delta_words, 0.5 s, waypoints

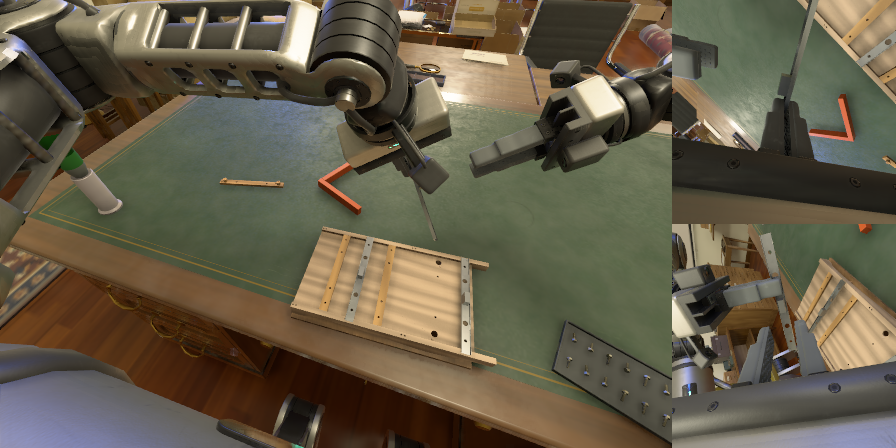R 189 226 293, -88 47 -3, 42 81 40, 24. L 104 248 316, 43 81 39, -88 48 -3, 3. Base. Head 17 50. Camera 461, 0 77 64, 100 0 0

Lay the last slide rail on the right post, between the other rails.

R left 62 down 30 near 2 cw 1 tipright 1 L right 0 tipaway 0 close 3 B500500500 E500500
